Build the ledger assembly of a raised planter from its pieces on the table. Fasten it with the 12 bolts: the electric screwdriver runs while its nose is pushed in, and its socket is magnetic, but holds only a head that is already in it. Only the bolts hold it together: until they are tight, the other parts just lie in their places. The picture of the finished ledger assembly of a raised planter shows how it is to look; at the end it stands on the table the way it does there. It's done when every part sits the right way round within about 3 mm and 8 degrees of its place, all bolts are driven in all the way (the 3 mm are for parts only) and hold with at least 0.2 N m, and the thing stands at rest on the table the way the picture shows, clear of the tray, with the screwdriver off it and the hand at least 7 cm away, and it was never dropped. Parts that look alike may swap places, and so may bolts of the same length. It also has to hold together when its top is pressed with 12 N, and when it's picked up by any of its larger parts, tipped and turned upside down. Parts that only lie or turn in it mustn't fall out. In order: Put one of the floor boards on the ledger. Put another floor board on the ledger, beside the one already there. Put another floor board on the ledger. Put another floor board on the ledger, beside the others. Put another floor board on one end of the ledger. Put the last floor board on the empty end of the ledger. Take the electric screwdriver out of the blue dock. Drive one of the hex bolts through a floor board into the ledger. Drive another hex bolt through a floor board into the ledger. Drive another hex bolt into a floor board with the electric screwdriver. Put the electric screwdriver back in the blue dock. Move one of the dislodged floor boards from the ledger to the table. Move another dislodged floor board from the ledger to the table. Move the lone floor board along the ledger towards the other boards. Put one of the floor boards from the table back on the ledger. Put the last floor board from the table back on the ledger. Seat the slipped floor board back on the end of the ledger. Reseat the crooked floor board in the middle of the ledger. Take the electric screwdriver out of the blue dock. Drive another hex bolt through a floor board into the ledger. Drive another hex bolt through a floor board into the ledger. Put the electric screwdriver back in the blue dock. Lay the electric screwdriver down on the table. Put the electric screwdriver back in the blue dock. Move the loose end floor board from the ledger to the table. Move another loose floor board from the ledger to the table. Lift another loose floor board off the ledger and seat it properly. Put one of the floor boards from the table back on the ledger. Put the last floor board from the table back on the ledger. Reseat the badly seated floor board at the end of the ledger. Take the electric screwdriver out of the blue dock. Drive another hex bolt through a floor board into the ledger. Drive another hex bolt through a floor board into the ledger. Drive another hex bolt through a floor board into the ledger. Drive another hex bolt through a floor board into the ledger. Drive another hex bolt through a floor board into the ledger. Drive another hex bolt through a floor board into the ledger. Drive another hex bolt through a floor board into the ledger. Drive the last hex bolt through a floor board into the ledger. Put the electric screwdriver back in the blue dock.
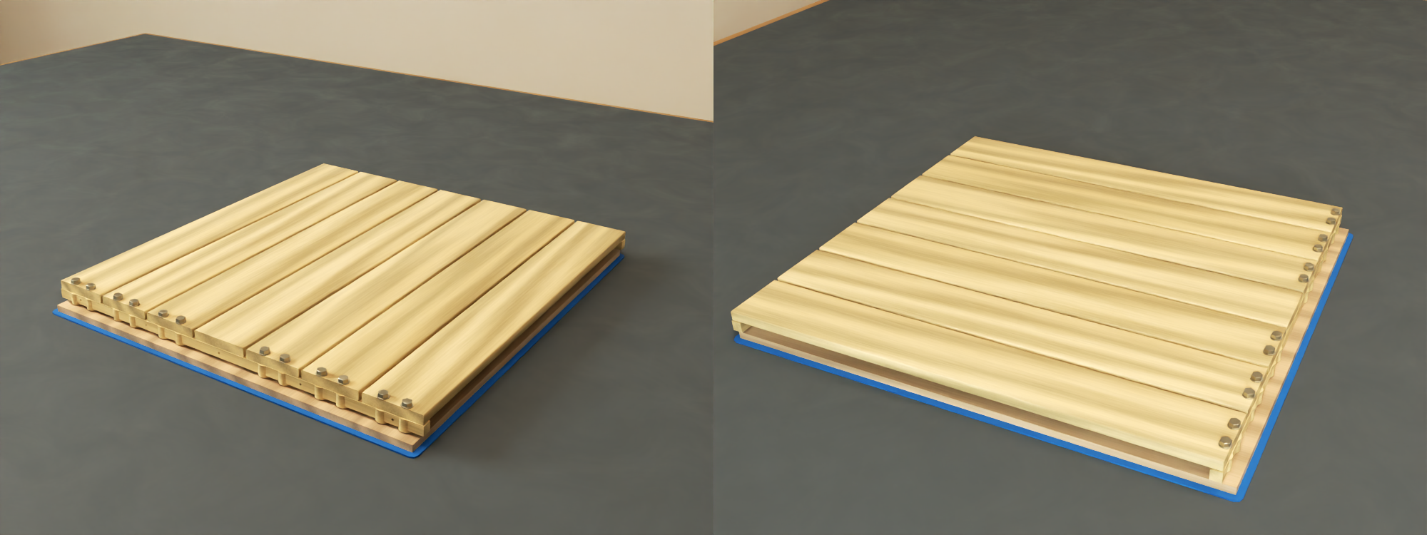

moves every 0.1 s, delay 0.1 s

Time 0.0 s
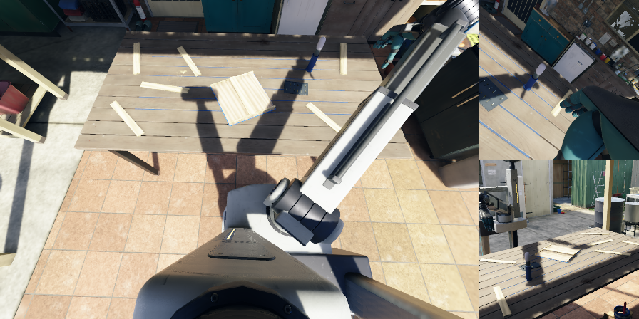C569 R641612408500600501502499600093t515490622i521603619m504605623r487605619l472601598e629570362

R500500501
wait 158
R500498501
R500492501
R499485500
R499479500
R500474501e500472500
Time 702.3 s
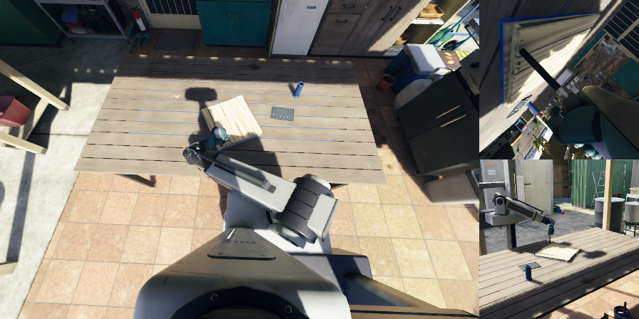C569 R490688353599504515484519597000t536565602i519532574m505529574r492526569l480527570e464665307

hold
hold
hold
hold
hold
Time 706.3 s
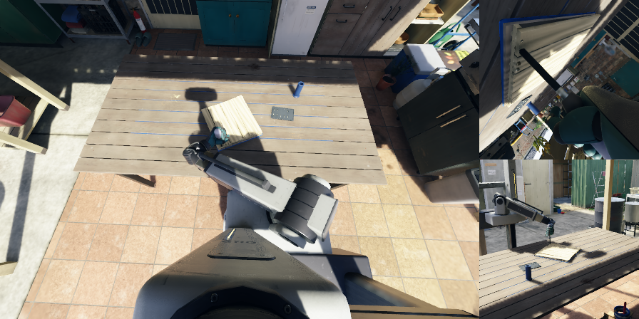C569 R490688353599504515484519597000t536565602i519532574m505529574r492526569l480527570e464665307

Rl503500481
hold
hold
hold
hold
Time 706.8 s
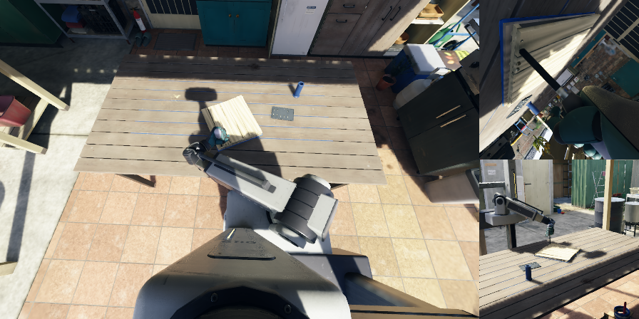C569 R490688353599504515484519597000t536565602i519532574m505529574r492526569l480527570e464665307

hold
hold
hold
hold
Rt498504497
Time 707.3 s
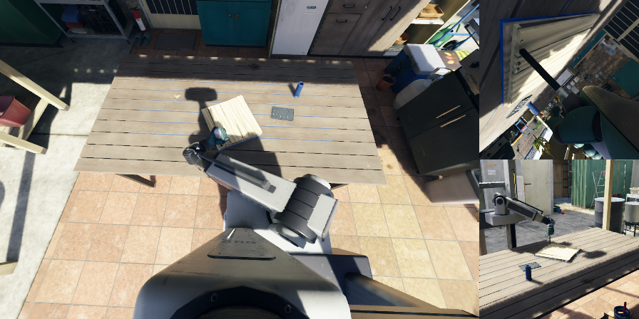C569 R490688353599504515484519597000t536565602i519532574m505529574r492526569l480527570e464665307

Rr500503484l502500481
R501499500
hold
R501499500
hold
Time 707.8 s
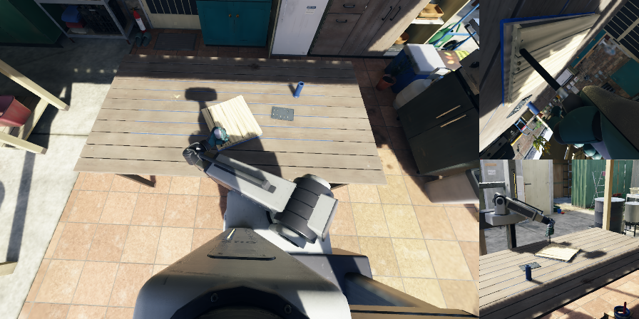C569 R490688352599504515484519597000t536566601i519532574m505529574r492526569l480527570e464665307

hold
hold
Rt498503499
Rr499503484
hold
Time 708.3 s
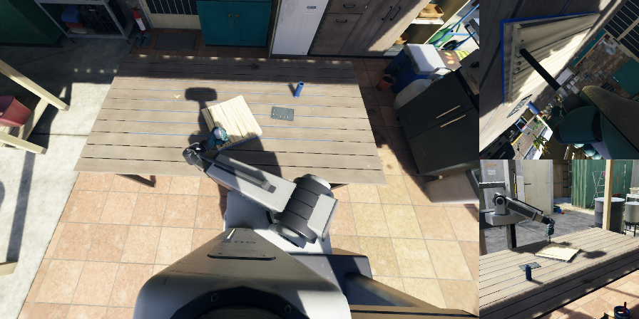C569 R490688352599504515485518597000t535566601i519532574m505529574r492526569l480527570e464665307

hold
Rt499503498
hold
hold
hold
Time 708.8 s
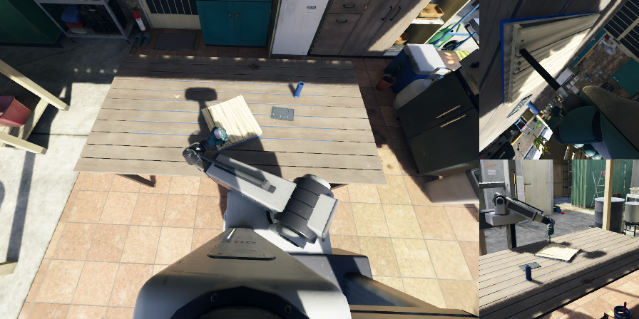C569 R490688352599504515485518597000t536565602i519532574m505529574r492526569l480527570e464665307

hold
hold
R501498501l503500481
hold
R500498501
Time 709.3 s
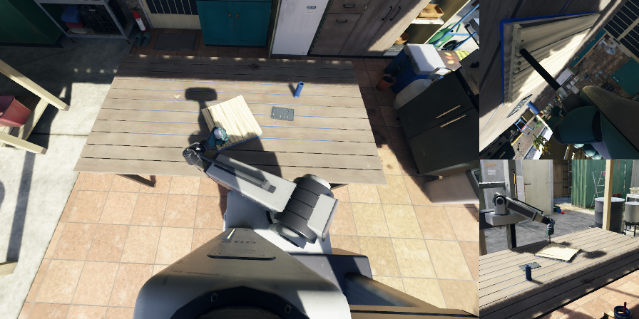C569 R490688352599504515485518597000t536565602i519532574m505529574r492526569l480527570e464665307

hold
R501497501
hold
hold
hold
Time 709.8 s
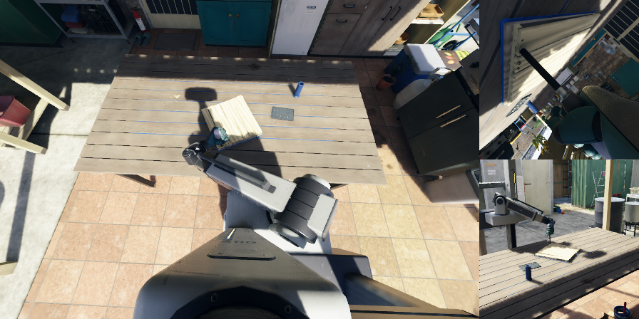C569 R490687352599503515485518597000t536565602i519532574m505529574r492526569l481527570e464665307

Rt498503499
Rl502499481
hold
hold
hold
